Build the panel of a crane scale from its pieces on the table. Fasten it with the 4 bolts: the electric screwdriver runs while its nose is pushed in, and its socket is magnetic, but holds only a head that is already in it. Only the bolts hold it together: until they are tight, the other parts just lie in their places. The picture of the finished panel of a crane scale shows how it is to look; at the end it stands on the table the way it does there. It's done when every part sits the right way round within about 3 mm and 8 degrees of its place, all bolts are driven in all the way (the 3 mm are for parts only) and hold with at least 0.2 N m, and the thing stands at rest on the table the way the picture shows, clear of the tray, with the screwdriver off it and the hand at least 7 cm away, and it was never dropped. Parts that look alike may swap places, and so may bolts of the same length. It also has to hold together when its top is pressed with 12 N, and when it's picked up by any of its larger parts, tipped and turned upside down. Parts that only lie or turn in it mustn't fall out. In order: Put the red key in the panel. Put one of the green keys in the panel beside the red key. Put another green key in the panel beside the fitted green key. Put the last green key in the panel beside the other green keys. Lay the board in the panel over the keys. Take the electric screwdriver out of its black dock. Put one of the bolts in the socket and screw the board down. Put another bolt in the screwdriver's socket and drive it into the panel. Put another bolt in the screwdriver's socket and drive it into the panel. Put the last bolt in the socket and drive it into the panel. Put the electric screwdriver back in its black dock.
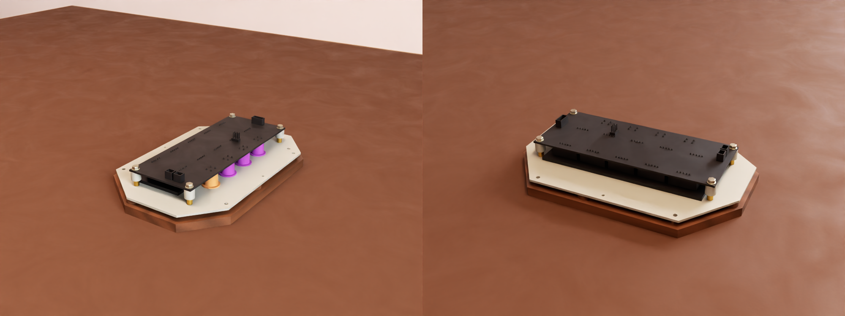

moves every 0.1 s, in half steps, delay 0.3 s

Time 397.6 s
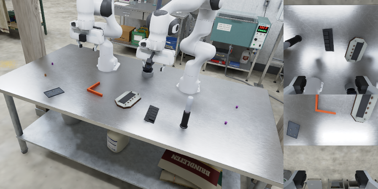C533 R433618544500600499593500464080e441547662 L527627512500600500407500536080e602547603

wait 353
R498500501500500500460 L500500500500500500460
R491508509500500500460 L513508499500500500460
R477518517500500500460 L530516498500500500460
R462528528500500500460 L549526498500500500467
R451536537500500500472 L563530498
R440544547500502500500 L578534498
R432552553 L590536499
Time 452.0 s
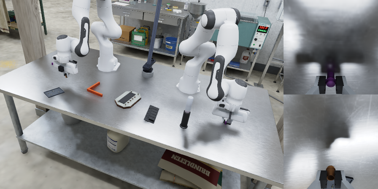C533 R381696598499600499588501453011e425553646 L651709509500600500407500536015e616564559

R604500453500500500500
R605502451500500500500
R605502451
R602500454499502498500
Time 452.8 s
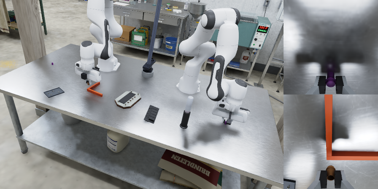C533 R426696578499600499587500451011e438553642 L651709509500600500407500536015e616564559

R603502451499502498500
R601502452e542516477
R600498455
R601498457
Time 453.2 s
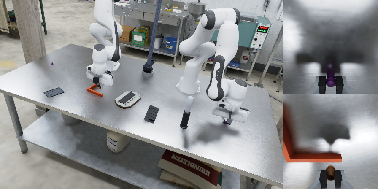C533 R447697567499600499587500450011e445555637 L651709509500600500407500536015e616564559

R603498456498502501500
R600502455
R595504457
R586506461499500498500
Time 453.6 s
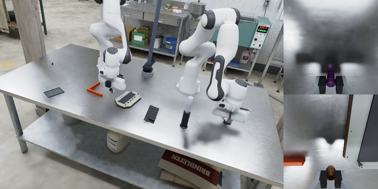C533 R472697556500600499586500449011e456560631 L651709509500600500407500536015e616564559

R571506468
R554510474
R533516485
R517518494
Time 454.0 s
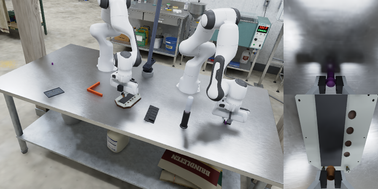C533 R489698549500600499585500448011e462565627 L651709509500600500407500536015e616564559

R504512498
hold
R497500499
hold
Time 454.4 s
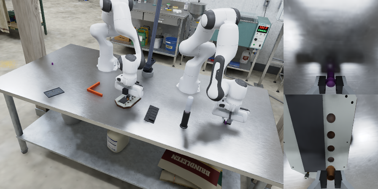C533 R495701546500600499586499448011e466569624 L651709509500600500407500536015e616564559

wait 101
R500502500
R502510499
R503520501
R500522500
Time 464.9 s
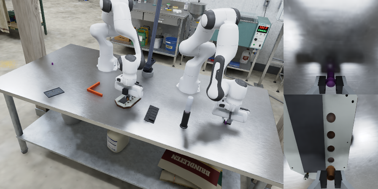C533 R495701546500600499586499448011e466569624 L651709509500600500407500536015e616564559

R499518498
R499510498
R501506502
R500504500
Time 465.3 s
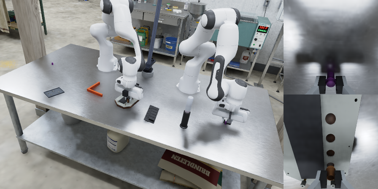C533 R495705546500600499586499448011e467571622 L651709509500600500407500536015e616564559

R500506500
R500506500
hold
R502502499
